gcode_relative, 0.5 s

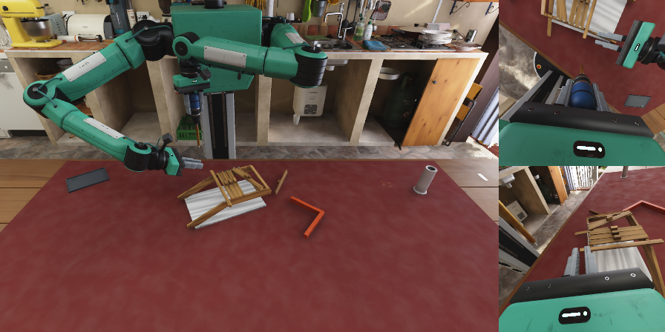R 406 -146 135, -21 88 -44, 97 23 -1, 12. L 305 -130 303, 0 -1 -100, 29 -96 1, 36. Base. Camera 1194 -165 700, -77 21 -60, 25 97 1

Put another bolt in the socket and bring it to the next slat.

T1 G91 G1 X-69.3 Y-43.6 Z-18.6 A13.6 B2.9 C3.1 S11.5
T2 G91 G1 X0.0 Y0.0 Z0.0 A0.0 B0.0 C0.0 S0.0
